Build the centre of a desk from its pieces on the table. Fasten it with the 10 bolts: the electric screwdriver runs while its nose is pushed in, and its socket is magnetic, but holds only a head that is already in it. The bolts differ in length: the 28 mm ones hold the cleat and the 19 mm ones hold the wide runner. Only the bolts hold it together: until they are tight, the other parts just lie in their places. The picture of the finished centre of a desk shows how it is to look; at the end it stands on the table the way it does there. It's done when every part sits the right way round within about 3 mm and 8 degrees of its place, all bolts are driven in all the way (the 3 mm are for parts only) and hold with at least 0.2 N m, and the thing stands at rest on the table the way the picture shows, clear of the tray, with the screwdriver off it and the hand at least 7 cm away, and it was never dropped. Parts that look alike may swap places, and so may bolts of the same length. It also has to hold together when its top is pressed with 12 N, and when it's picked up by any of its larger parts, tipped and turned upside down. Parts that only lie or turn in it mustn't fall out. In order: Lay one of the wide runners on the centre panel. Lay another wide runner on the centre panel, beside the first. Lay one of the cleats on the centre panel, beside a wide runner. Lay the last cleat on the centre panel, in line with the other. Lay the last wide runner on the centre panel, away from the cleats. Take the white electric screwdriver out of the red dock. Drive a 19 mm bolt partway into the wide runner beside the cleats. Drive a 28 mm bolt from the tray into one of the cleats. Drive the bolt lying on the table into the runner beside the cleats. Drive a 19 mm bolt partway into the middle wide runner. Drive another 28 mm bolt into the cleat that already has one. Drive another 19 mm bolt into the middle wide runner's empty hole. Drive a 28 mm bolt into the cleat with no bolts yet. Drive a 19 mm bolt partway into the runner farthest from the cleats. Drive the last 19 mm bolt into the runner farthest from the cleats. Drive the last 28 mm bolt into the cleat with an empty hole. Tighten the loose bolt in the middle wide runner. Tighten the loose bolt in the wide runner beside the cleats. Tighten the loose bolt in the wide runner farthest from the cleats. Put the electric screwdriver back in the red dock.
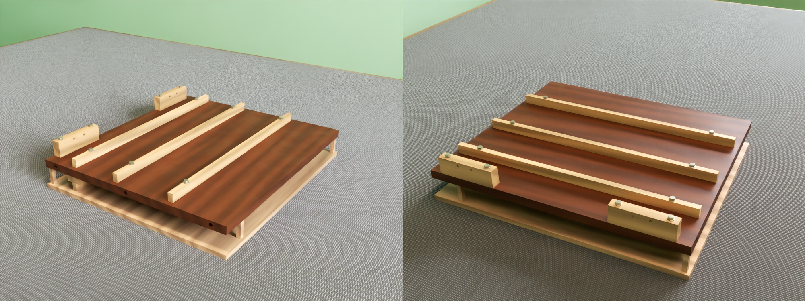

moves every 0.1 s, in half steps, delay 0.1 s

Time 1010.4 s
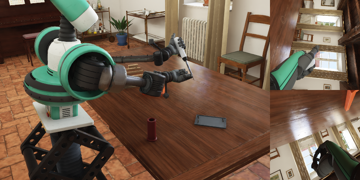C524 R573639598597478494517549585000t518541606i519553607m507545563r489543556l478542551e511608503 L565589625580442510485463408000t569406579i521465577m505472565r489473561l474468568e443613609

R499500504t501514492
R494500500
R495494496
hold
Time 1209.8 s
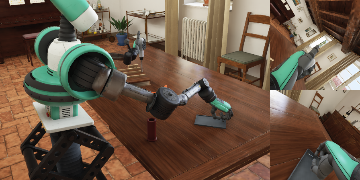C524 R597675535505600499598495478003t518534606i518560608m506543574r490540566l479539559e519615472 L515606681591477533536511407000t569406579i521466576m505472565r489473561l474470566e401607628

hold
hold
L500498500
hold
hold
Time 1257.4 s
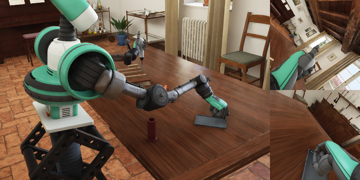C524 R595675539504600497586495450000t518543606i521550607m506544567r490542560l478540554e511619492 L516606680591477533536511407000t569406579i521466576m505472565r489473561l474470566e401613625

hold
hold
R499500497
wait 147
R501496496t500505497i499496497m500500502r500499501l501500501
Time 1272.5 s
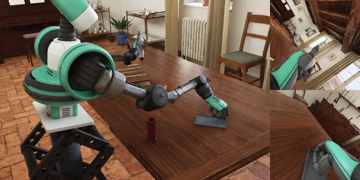C524 R595675539504600497586495450000t518543606i521550607m506544567r490542560l478540554e511619492 L516606680591477533536511407000t569406579i521466576m505472565r489473561l474470566e401613625

R505494491500498500500t500501499i499499499m500500505r500500502l501499504
R510494484500494500500t500493500i498507500m500500506r500500502l500499504
R512498479500488500500t501492500i499509500m500500502r500500502l500499504
R509500480500484500500t500493500m500500502r500500502l500500502
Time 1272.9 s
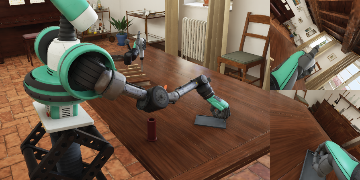C524 R596674537504600497588495452000t518539606i519554607m506543573r490542562l479539558e511620490 L516606680591477533536511407000t569406579i521466576m505472565r489473561l474470566e401613625

R505502485500486500500t500497500i499504501r500500502
R501500492501492498500r500500502
Rm500500501
Rr500499501
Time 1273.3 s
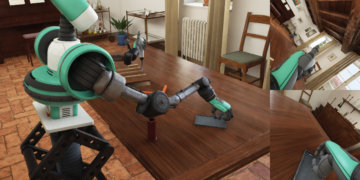C524 R597675534505600498591494460002t518535606i518560608m506543574r490541565l479539559e512623484 L516606680591477533536511407000t569406579i521466576m505472565r489473561l474470566e401613625

R500498500r500499501
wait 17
R500498500500498500500
R504500501500496500500
R506502502502496501500
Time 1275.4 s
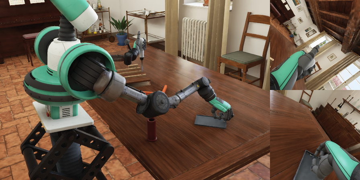C524 R598675534505600498592494461002t518535606i518560608m506543574r490540566l479539559e512623484 L516606680591477533536511407000t569406579i521466576m505472565r489473561l474470566e401613625

R507502505502494501500
R507504505500494500500
R507506505500496500500
R503508503500498500500
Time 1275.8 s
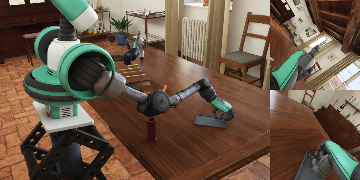C524 R599676535505600498593495464002t518535606i518560608m506543574r490540566l479539559e512622485 L516606680591477533536511407000t569406579i521466576m505472565r489473561l474470566e401613625

R502510501
R500508500
R500504500
hold
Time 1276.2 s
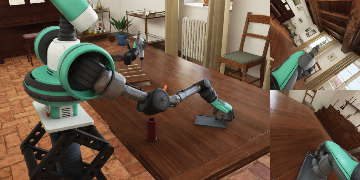C524 R600677535505600498593495465002t518535606i518559607m506543574r490540566l479539559e512621486 L515606680591477533536511407000t569406579i521466576m505472565r489473561l474470566e401613625

R500500500
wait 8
Ri499501501
hold
hold
hold
R498500499
R496500501
R493502502
R490502503
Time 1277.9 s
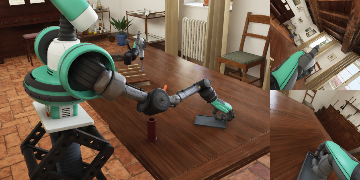C524 R599677536505600498593495465002t518535606i518560608m506543574r490540566l479539559e512621486 L516606680591477533536511407000t569406579i521466576m505472565r489473561l474470566e401613625

R490502503
R490502503
R492502506
R492500506i500499500
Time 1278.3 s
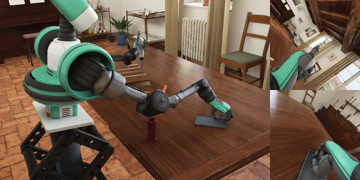C524 R598677537505600498593495465002t518535606i518560608m506543574r490540566l479539559e511622486 L516606680591477533536511407000t569406579i521466576m505472565r489473561l474470566e401613625

R492500504
R492500504
R494500506
R494500506i500500499
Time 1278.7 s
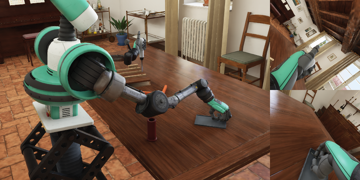C524 R596678538505600498593495464002t518535606i518560608m506543574r490540566l479539559e511623486 L516606680591477533536511407000t569406579i521466576m505472565r489473561l474470566e401613625

R494500504
R497500503
hold
hold
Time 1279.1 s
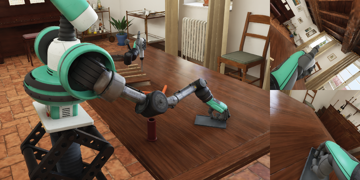C524 R595678539505600498593495465002t518535606i518560608m506543574r490540566l479539559e510623486 L516606680591477533536511407000t569406579i521466576m505472565r489473561l474470566e401613625

hold
Re483514513
hold
hold
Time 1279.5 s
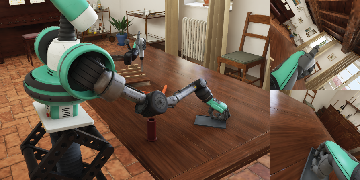C524 R595678539505600498593495465002t518535606i518560608m506543574r490540566l479539559e509624488 L516606680591477533536511407000t569406579i521466576m505472565r489473561l474470566e401613625

hold
hold
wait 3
R498498499
R498494499500502500500t500499500
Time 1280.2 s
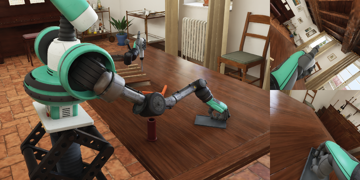C524 R595678539505600498593495465002t518535606i518560608m506543574r490540566l479539559e508625488 L516606680591477533536511407000t569406579i521466576m505472565r489473561l474470566e401613625

R499490497500506500500
R497486497500516500500
R496488494500524500500
R497490497500524500500
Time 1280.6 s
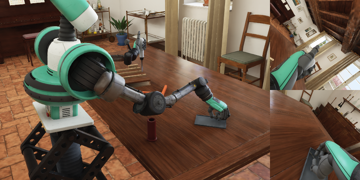C524 R595676538505600498589495455002t518534606i518560608m506543574r490540566l479539559e508623490 L516606680591477533536511407000t569406579i521466576m505472565r489473561l474470566e401613625

R499494496500518500500
hold
hold
hold
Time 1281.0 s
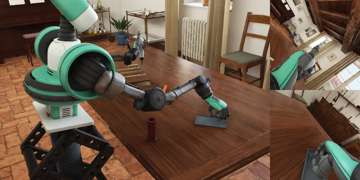C524 R595675538504600498585495448002t518534606i518560608m506543574r490540566l479539559e509621493 L516606680591477533536511407000t569406579i521466576m505472565r489473561l474470566e401613625

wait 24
R500500500
R501502503
R502504505
R504504506
R504506506
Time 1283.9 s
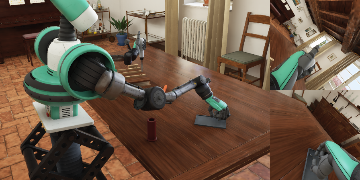C524 R595676539504600498585495448002t518534606i518560608m506543574r490540566l479539559e509621494 L516606680591477533536511407000t569406579i521466576m505472565r489473561l474470566e401613625

R503508503
R501508503
R500508500
R499506497
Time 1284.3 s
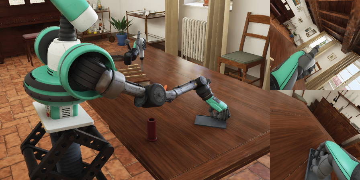C524 R596678540504600498585495448002t518534606i518560608m506543574r490540566l479539559e509618496 L516606680591477533536511407000t569406579i521466576m505472565r489473561l474470566e401613625

hold
Rt500500501
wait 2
R501500498
hold
Rt499500501
hold
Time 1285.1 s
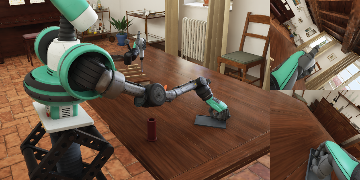C524 R596678540504600498585495448002t517535606i518560607m506543574r490540566l479539559e509618496 L516606680591477533536511407000t569406579i521466576m505472565r489473561l474470566e401613625

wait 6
Rt500499501
hold
hold
hold
R498502499
R498504499
hold
R501504498t500499500i500499500
R501506498t501505498i501495498m500500498r500500499l500500499
Rt501511494i502489494m500500497r500500497l500500497
Rt502515492i503487492m500500497l501500497
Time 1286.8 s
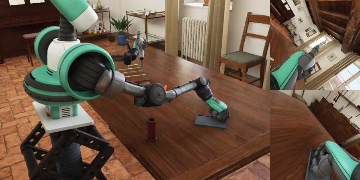C524 R596678540504600498585495448000t518538605i519556606m506543573r490540565l479539559e509618496 L515606680591477533536511407000t569406579i521466576m505472565r489473561l474470566e401613625

Rt501509496i502492496m500500497r500500497
R498502499t501507497i501493497m500500497r500500497l501501498
R498504499t500504498i500495498m500500497l500500498
Rt500499500i499499500m500500497r500500497l500500498
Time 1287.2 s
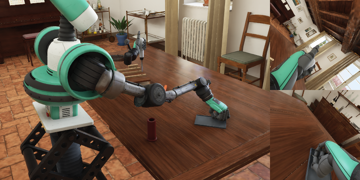C524 R596678539505600498585495448000t518541604i520554605m506543570r490540562l479540556e509619496 L515606680591477533536511407000t569406579i521466576m505472565r489473561l474470566e401613625

R500506500t500497501i500502501m500500497l500500498
Rt500497502r500501498l500501498
Rt500499501i500501501m500501500l500501500
Rt500501501i500499501r500501501
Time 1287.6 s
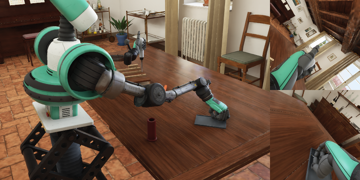C524 R596679539505600498585495448000t518540604i519555605m506543566r490541559l479540553e509618496 L515606680591477533536511407000t569406579i521466576m505472565r489473561l474470566e401613625

Rm500500502l500500502
Rm500500502r500500502
Rm500500503r500500502l500499502
Rt500501500
hold
Ri500499500r500499501
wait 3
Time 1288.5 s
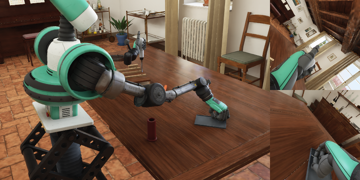C524 R596678539505600498585495448000t518540604i519554606m506544570r490540562l479540556e509618496 L515606680591477533536511407000t569406579i521466576m505472565r489473561l474470566e401613625

Re489506513
hold
hold
hold
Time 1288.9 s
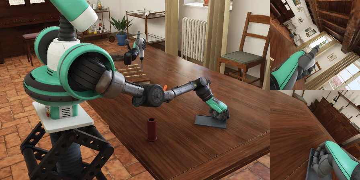C524 R596678539505600498585495448000t518541604i519554606m506544570r490540562l479540556e508619498 L515606680591477533536511407000t569406579i521466576m505472565r489473561l474470566e401613625

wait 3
R498502499
R498494499
R498484499
R498476499i500498500
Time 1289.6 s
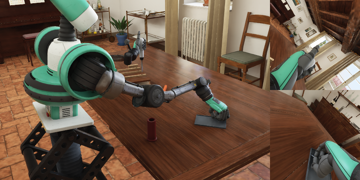C524 R596678539504600498585495448000t518541604i519554606m506544570r490540562l479540556e508619498 L516606680591477533536511407000t569406579i521466576m505472565r489473561l474470566e401613625

R498480499t500502500
R498490499t500503499i500497499
R500496500t501504498i501496498r500501499
Rt501505498i501495498m500500499
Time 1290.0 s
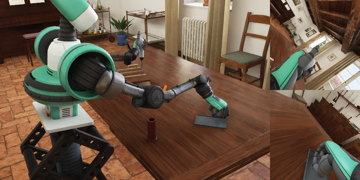C524 R595675540504600498585495448000t518541605i519554607m506544570r490541562l479540556e508620497 L516606680591477533536511407000t569406579i521466576m505472565r489473561l474470566e401613625

Ri501494497l500501499
Rt501506497r499500499
Rt501507496i501493496m500500499
Rt501508496r500500499
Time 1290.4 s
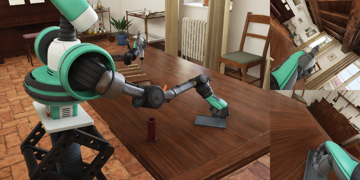C524 R595675540504600498585495448000t518541605i519554607m506544568r490541561l478541555e508620497 L516606680591477533536511407000t569406579i521466576m505472565r489473561l474470566e401613625

Ri502492495m500500499r500500499l501500499
Rt501509495i502491495m500500499
Rm500500498r500501499
Rt502510494i500490494r500501499l500500499
Rt502511493i499490493r500501498
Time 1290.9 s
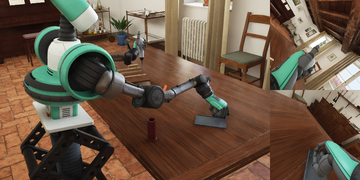C524 R595675540504600498585495448000t517541606i522553607m506544567r490541560l479541554e508620497 L516606680591477533536511407000t569406579i521466576m505472565r489473561l474470566e401613625

Rm500500499
Rt503512492i503489492l500500499
hold
Rt503513491i503488491m500501499r500500499l500501499
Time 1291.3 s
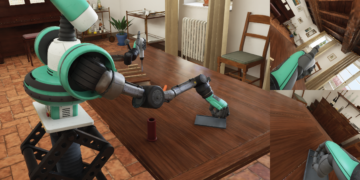C524 R595675540504600498585495448000t517541606i519553608m506544566r490542558l478541553e508620497 L516606680591477533536511407000t569406579i521466576m505472565r489473561l474470566e401613625

Rt503514491i503487491
Rm500500499
Rt503515490i503486490m500500499r500501499l500500499
hold
Rm500500499r500501499
